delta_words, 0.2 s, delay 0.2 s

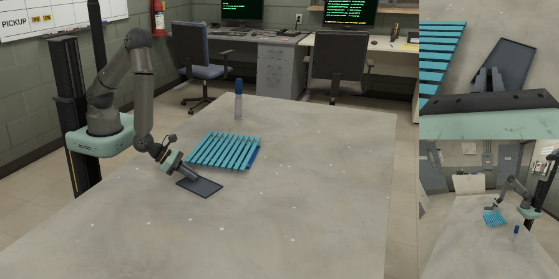R -70 706 1200, 81 57 -14, -16 -1 -99, 11. Base. Camera 725, -1 42 91, 100 2 0

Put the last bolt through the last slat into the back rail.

R left 1 away 1 tipaway 0 close 11 B500500500
